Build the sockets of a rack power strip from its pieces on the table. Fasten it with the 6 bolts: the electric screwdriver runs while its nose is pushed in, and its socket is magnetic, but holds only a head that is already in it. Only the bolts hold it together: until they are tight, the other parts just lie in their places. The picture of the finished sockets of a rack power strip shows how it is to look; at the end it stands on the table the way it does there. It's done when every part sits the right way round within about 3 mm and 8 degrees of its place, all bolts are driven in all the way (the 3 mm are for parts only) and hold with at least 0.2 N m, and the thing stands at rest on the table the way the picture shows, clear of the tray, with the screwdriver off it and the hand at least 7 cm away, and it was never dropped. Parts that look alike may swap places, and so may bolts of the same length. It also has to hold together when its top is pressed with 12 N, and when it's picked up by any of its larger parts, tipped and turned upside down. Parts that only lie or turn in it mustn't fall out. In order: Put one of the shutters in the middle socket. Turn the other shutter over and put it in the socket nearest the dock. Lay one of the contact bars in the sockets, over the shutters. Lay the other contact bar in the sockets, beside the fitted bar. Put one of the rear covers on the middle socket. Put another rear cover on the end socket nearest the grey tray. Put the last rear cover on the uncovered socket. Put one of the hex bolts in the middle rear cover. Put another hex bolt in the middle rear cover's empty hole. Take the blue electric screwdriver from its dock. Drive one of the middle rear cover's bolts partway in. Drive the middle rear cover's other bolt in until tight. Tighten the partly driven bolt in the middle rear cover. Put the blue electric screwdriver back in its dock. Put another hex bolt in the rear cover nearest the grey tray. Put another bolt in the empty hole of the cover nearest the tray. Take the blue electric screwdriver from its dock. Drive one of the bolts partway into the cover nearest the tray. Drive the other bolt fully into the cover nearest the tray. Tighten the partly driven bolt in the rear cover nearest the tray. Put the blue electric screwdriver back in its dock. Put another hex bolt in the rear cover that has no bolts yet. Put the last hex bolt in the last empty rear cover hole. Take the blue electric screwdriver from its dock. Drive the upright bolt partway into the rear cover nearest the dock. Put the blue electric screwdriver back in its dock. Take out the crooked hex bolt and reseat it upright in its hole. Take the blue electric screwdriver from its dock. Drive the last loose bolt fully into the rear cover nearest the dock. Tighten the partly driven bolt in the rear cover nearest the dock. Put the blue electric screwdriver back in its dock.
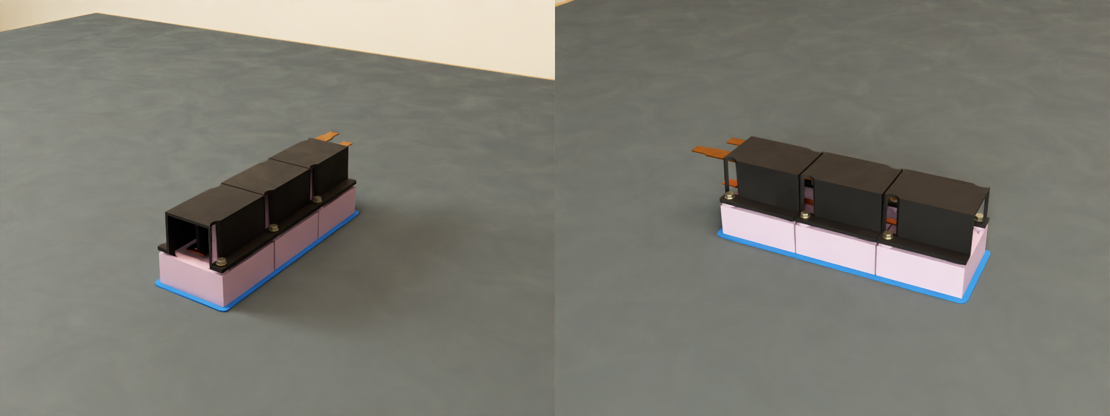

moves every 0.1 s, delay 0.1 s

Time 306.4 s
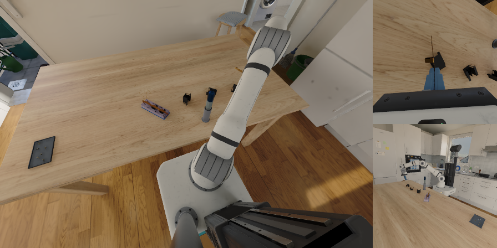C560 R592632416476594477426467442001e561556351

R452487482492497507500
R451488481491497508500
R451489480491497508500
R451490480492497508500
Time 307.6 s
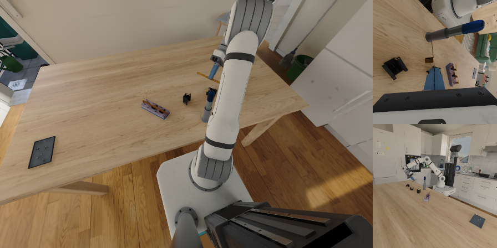C560 R531621393455569443450428453001e537540346

R452502483491498508500
R452503482491498508500
R452506482492497508500
R453507482492497507500
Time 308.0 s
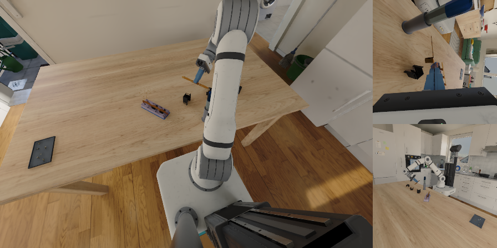C560 R510622385450556434460417461001e529540347

R453507484492498507500
R454509484492498508500
R454512484493498508500
R455514483493497507500
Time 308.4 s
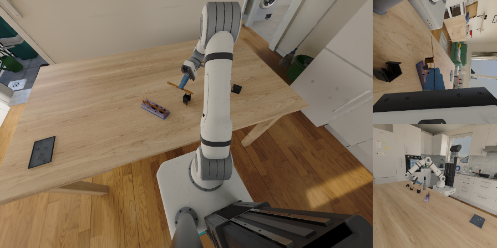C560 R490625378448542426471409469001e520542350

R457515483492497507500
R460516484493498507500
R464518486494499506500
R470518489495499505500
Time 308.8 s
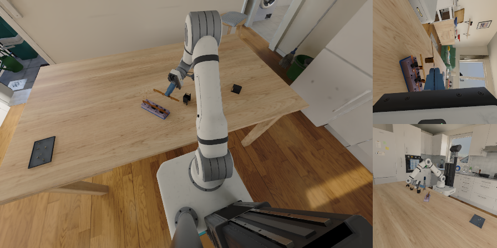C560 R472632371448528420482404478001e510549354

R480517493496499503500
R489513496
R495508498500500501500
R498504499
